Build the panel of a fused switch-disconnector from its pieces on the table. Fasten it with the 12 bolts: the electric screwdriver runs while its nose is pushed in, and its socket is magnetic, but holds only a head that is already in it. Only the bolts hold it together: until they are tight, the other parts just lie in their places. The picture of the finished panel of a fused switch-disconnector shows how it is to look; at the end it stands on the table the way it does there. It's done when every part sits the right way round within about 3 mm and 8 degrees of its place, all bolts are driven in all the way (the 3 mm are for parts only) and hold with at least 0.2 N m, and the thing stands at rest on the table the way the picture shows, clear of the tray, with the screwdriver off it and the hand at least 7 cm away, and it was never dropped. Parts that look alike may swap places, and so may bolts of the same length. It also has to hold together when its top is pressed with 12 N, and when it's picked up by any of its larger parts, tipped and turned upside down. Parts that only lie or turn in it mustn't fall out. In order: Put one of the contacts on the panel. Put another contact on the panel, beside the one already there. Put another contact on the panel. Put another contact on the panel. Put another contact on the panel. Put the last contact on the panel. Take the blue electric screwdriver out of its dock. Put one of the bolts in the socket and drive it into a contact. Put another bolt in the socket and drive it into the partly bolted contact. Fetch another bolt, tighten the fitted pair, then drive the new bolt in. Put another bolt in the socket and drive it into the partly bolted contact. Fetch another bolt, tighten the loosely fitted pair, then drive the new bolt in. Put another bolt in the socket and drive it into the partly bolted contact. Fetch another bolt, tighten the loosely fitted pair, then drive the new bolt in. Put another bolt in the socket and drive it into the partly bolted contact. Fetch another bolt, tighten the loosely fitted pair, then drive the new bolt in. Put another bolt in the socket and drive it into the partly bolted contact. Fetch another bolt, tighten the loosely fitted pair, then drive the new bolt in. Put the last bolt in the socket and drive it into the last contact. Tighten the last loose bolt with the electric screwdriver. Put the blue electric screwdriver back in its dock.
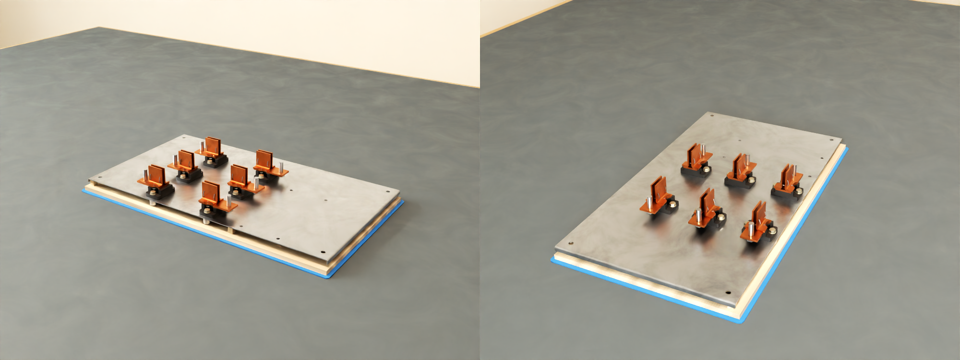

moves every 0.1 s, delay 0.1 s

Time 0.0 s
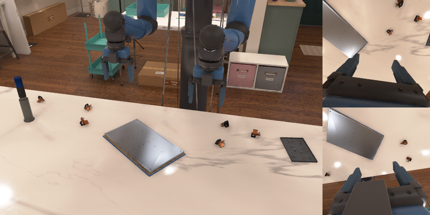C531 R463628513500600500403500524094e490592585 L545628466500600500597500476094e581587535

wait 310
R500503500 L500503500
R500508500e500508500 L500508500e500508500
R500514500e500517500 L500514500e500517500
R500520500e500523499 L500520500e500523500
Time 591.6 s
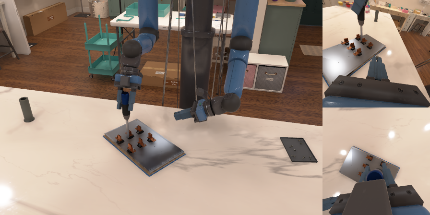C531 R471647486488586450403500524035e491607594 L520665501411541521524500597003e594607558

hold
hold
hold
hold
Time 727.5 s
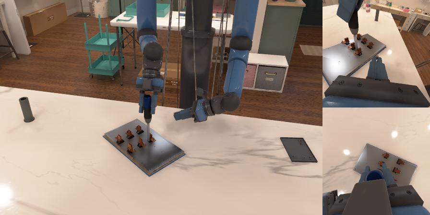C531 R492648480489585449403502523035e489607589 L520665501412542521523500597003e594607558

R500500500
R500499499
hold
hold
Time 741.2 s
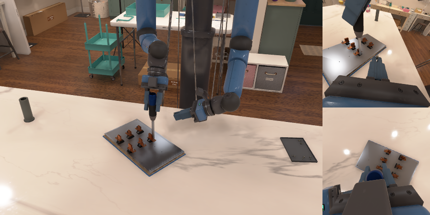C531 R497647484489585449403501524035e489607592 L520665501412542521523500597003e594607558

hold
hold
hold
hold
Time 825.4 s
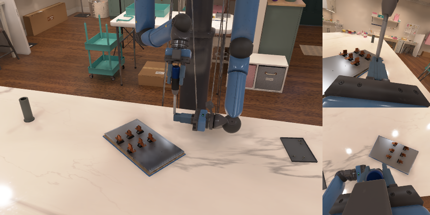C531 R519625497488585449403501524035e487607590 L519665501403501524524499597003e589604538

R500499500
R500498500
R500498501
R500499501
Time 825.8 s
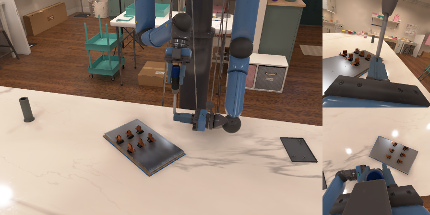C531 R519624497488585449403501524035e488607589 L519664501403500524524499597003e589604538

hold
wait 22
L500500500500500500515
L500500500500500500511
hold
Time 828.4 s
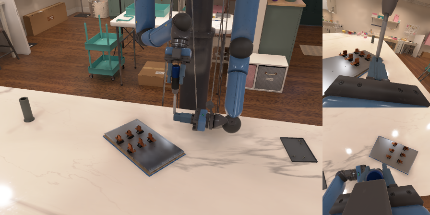C531 R519624497488585449403501524035e488607589 L519664501403500524524499597003e589604538

hold
hold
hold
hold
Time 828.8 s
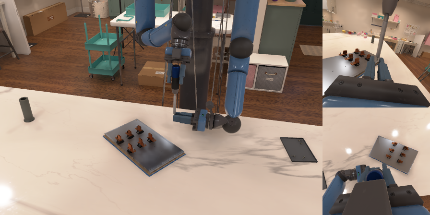C531 R519624497488585449403501524035e488607589 L519665501403500524524499597014e589604538

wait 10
R500495500
R499487501
R491486498
R478494493
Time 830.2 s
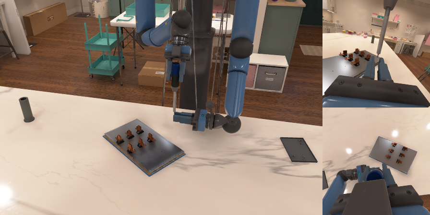C531 R518621497488585449403501524035e488607588 L519665501403500524524499597014e589604538

R466503489 L505500499
R458507486 L514500497
R455507484 L525501496499500497497
R455507484 L535503496498500491496
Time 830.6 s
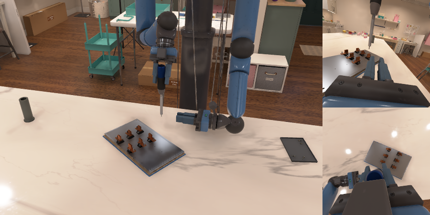C531 R503623492489586449403502524035e488607590 L523665500403501524524499597014e590604538

R456507485 L544505497498499485509
R455507486 L550507497497498480500
R454507487 L552508497496499477500
R454506486 L553508496496499476500
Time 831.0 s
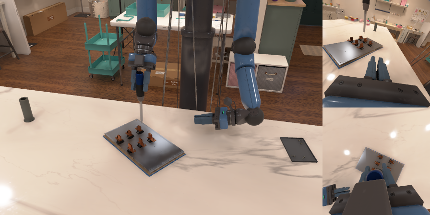C531 R483627485489586449403502524035e490607589 L544667499406525521521498598013e595606550

R457506486 L554507495497498476497
R462507488 L555507495497498476500
R472508491 L556508495497499476500
R483509494 L557509494497499476509
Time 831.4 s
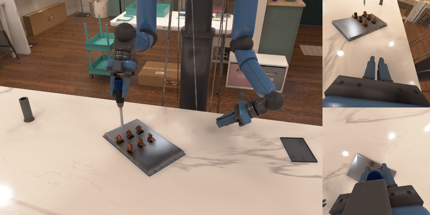C531 R465630479489585449403502524035e489607583 L567670496420558516517496598013e595607558

R491510497 L558508495497499476500
R495511499 L557506495496499476500
R497511499 L557505495496499476500
R499511499 L558504495497499476497
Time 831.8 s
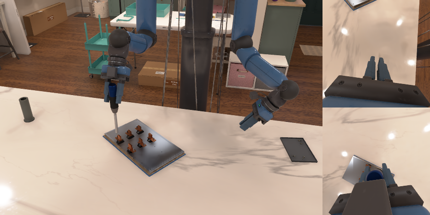C531 R461635478488585449403501524035e489607582 L592673494445583511513496599012e595607559

R500508500 L559504494497499476500
R501504501 L559505494496499475500
L559504494496499475509
L559503495496498475500
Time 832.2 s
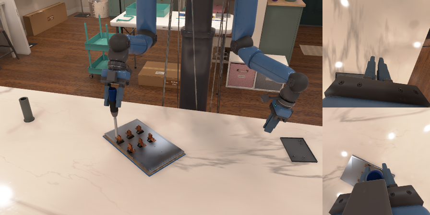C531 R461638477488585449403501524035e489607582 L618676491477597505510497599012e595607559

L559502495496498475500
L559501495497499476500
R500499500 L553502495497499478500
L542507496497499483497
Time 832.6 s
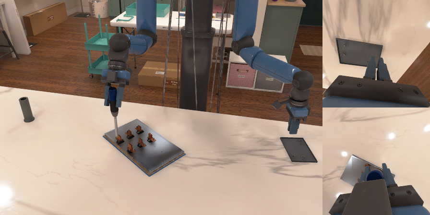C531 R461638478488585449403501524035e489607582 L643676489511599500506499600011e596607557

L528511497498500488500
L514512498
L504510499
L501504500500500499500
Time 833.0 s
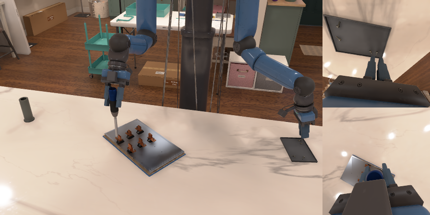C531 R461638477488585449403501524035e489607582 L654681488525597498506500600007e597607556

L500500500500500499504
hold
L500500500
hold
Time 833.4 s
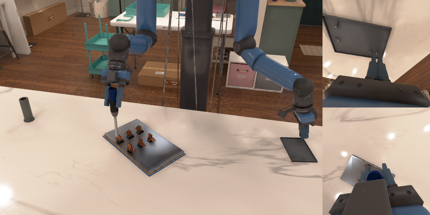C531 R461638477488585449403501524035e489607582 L654682488526597498506500600005e597607555

hold
hold
hold
L500500500
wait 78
R500500500 L500500500
R501504501 L501502500
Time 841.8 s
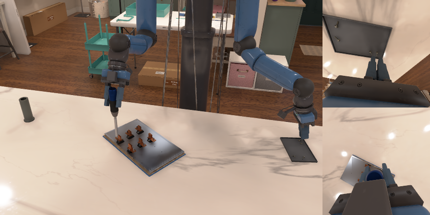C531 R461638477488585449403501524035e489607582 L654682488526597498506500600008e597607555

R501507501 L501504500
R501507501 L500504500
R501506501 L500504500
R501505501 L500504500
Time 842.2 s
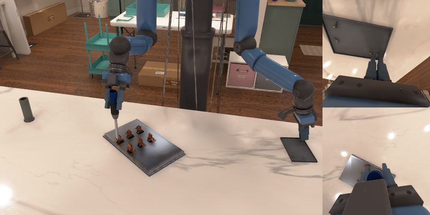C531 R461641478488585449403501524035e489607583 L654683488526597498506500600008e598607555

R500503501 L500503500
R500502501 L500503500
R500502500 L500503501
R500501500 L500502501
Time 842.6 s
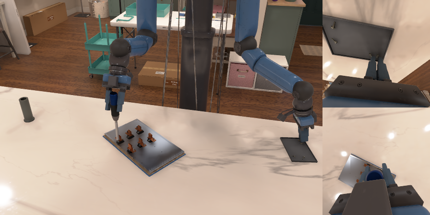C531 R461643478488585449403501524035e489607584 L654685488526597498506500600008e598607554

R500501500 L500502501
L500502501
L501502501
R499500501
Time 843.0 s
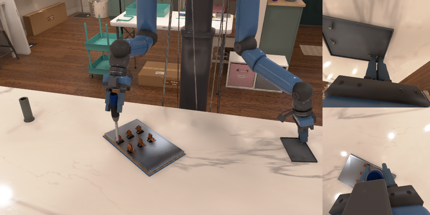C531 R461644478488585449403501524035e489607584 L654686488526597498506500600008e598607554

L500501500
R500500500
R501500499
R501500498
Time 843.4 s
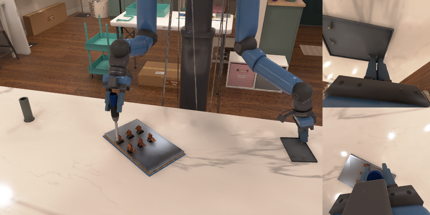C531 R461644478488585449403501524035e489607584 L654686489526597498506500600008e598607554

R501500499
hold
R500499502
hold
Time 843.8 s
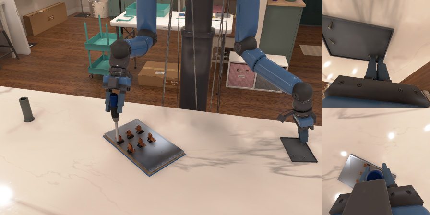C531 R461644478488585449403501524035e489607584 L654686488526597498506500600008e598607554

hold
R499499500
R499499499
R499499498
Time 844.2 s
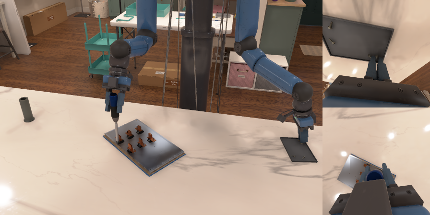C531 R461645478488585449403501524035e489607584 L654686488526597498506500600008e598607554

hold
R501500500
R501500501
R501500501
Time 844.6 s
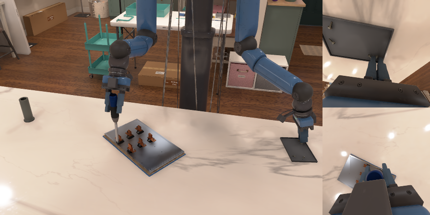C531 R461645477489585449403501524035e489607583 L654686488526597498506500600008e598607554

R501500501
hold
hold
R500499500
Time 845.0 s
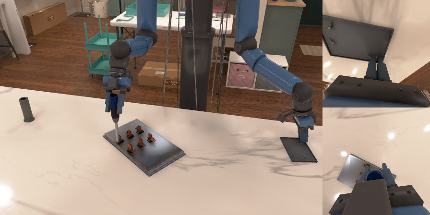C531 R461645478488585449403501524035e489607584 L654686488526597498506500600008e598607554

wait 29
L500500500500500500497
hold
R500500500
hold
R501500501
R501500501
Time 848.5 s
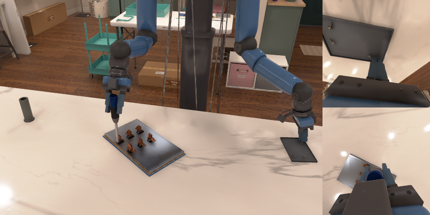C531 R461645478488585449403501524035e489607584 L654686488526597498506500600002e598607554

R501500500
hold
L500500500500500500496
R499499501
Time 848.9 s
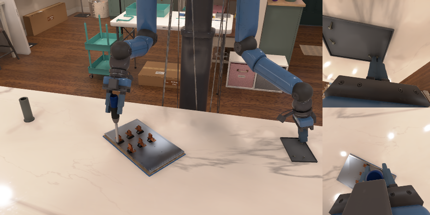C531 R461646478488585449403501524035e489607584 L654686488526597498506500600002e598607554

R499499502
L501500500500500500509
R500499500
R501499499
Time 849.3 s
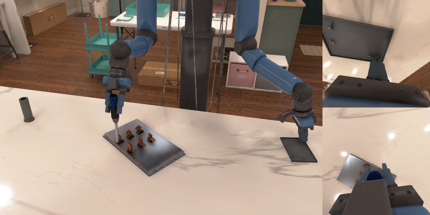C531 R461646478489585449403501524035e489607584 L654686488526597499506500600002e598607554

R501500498
L500500500499500500509
R501500500
R501500502 L500500500500500500500
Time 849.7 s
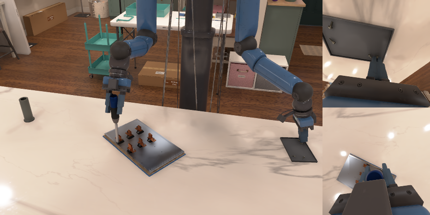C531 R461646477488586450403501524035e489607583 L654686488526597498506501600003e598607554

R501500503
hold
R500501500
hold
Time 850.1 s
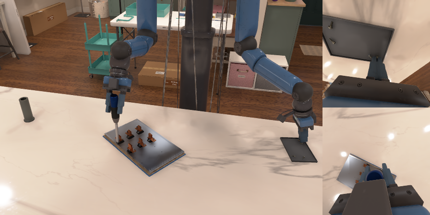C531 R461646478488585449403501524035e489607585 L654686488526597498506500600003e598607554

hold
R500501500
hold
R499500500
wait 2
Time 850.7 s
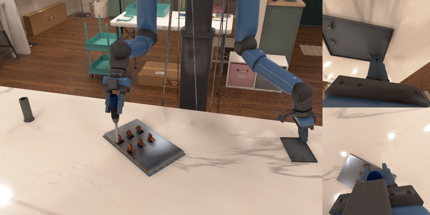C531 R461646478488585449403501524035e489607584 L654686488526597498506501600003e598607554

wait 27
R500501500 L500499500
R501502500 L500492501
R501504500 L498483501
R500505500 L490478501501500503500
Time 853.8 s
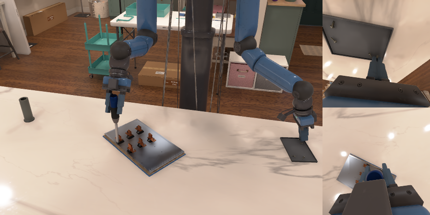C531 R461646478488585449403501524035e489607584 L654684489526597498506501600003e598607555

R500506501 L480478501501500506500
R500507501 L466485503502501509500
R500508501 L453493505502502513500
L447497505502502515500
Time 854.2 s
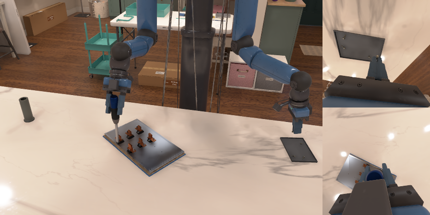C531 R461647478488585449403501524035e489607584 L643676490516599499507500600003e595607558

L445498505502502516500
L444498504503502516500
L444498504503502516500
L445497503502501516500
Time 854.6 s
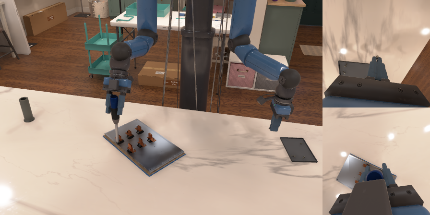C531 R461647478488585449403501524035e489607584 L619675492493600503510498599003e593607563

R500507500 L446497503502501516500
L446496504503502517500
L445494503503502517500
L445494503502502516500
